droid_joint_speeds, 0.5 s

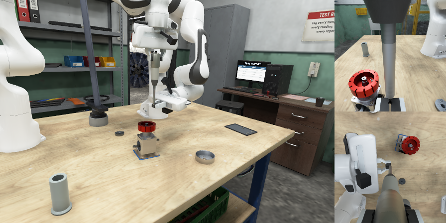R joints 9 -2 46 114 2 67 55, 367 95 371, 0 0 -100, 0 -100 0, 37. L joints -60 17 72 160 94 63 13, 364 106 174, 0 -99 -17, -100 0 0, 2. Camera 1004 -402 389, -71 64 -28, 66 75 5

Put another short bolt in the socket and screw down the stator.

[0.00, 0.00, 0.00, 0.00, 0.00, 0.00, 0.00, 1.00, -0.07, -0.09, 0.07, 0.01, 0.02, 0.07, 0.04, 0.95]
